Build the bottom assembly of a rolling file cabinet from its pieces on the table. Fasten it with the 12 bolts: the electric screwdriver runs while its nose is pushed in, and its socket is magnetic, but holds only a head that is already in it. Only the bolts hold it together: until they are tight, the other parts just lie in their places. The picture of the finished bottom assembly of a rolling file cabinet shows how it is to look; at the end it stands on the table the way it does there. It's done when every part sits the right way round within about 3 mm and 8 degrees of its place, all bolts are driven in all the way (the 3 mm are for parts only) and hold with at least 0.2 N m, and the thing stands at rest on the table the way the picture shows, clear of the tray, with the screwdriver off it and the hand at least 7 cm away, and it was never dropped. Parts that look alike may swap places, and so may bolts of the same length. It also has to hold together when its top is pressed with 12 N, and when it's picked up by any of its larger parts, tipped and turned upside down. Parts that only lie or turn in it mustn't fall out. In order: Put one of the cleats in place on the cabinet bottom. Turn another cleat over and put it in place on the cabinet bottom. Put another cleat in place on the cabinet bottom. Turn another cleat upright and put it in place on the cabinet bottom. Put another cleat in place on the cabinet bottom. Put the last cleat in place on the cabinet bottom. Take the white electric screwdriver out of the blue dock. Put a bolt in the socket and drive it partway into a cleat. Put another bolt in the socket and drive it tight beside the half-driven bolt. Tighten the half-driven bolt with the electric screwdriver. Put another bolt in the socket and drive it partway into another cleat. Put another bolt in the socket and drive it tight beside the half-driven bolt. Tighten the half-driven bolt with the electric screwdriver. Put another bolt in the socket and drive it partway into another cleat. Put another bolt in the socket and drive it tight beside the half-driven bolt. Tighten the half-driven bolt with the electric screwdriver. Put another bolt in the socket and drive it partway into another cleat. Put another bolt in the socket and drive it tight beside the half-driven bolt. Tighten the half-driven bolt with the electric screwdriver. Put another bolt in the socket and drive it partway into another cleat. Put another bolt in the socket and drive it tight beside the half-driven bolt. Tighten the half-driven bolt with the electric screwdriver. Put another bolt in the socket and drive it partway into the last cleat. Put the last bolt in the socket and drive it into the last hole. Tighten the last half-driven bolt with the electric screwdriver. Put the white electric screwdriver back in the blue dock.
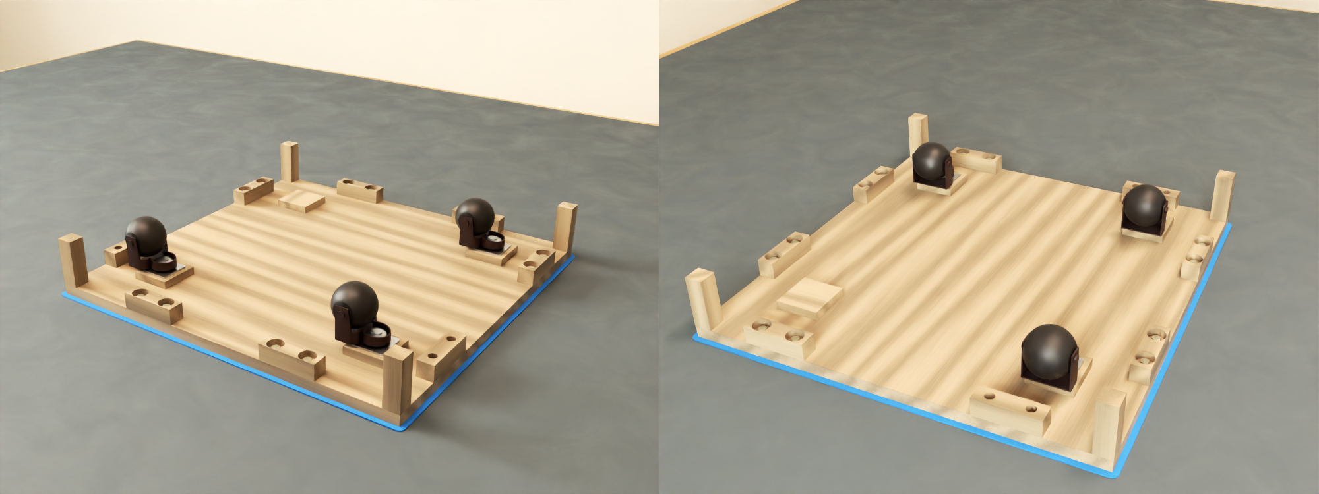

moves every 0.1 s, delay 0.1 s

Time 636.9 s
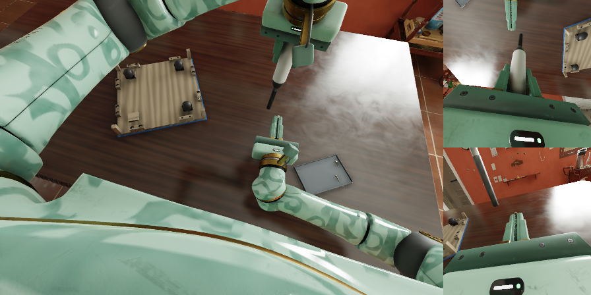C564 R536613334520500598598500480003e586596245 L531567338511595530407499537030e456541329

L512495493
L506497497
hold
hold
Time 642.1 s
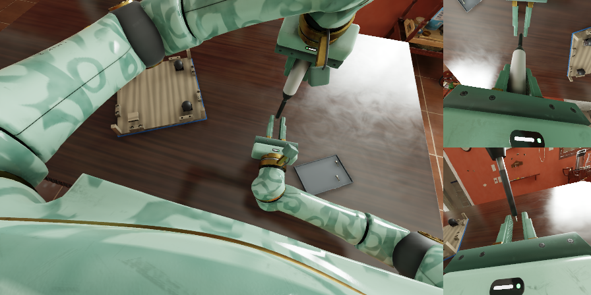C564 R536613333521500598598500479020e586596245 L536574335512595529407500538030e462546326

R501504482496500500500 L492486505
R507505477490500499500 L479493514
R516508477482499499500 L467502521500501500500e469512507
R526509482475499499500 L461507524500502500500
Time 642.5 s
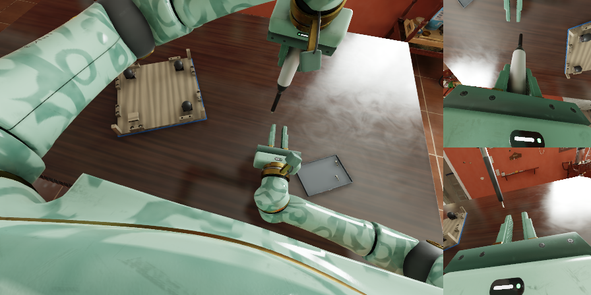C564 R538615326520510597598497480020e589596242 L530570339512595529407500538030e458543328

R533510485471499499500 L460509525
R534510485469497499497e534474494 L460508526500501500500
R534510484469496499509 L460508526500502501500
R535509484469496500497 L461508525e469517495
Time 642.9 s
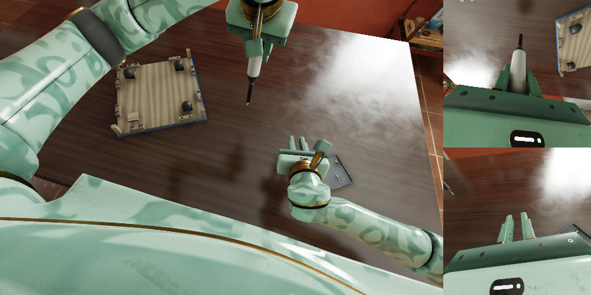C564 R552619319517549586598489487017e602588236 L513574350513595529408501540030e442550330

R535509484469495500500 L462508524500501500500
R534509485468494501500 L461509525500501500500
R533509485468494502497 L460510526
R534508486469494502500 L459511527500501500500e474515490
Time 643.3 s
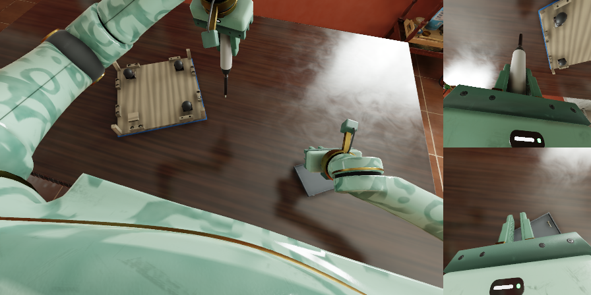C564 R566624313511581557599486501011e615575236 L497578361514595528409501542030e429557327

R534507487470493503497 L460511526500502500500
R534506488470493504500 L461510525
R530504490474494504500 L467507521
R523503492480496504500 L474504515500501501500
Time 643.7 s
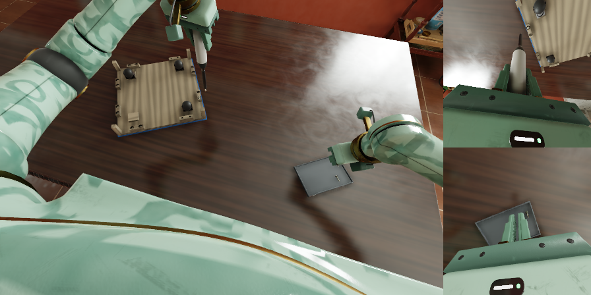C564 R580627307503598519599494515007e621563239 L480583372514595528410501544030e419563323

R515502494487497503500 L483502509
R509501497492498501500 L492500505
R504501499496499500500 L497499502
R501500500
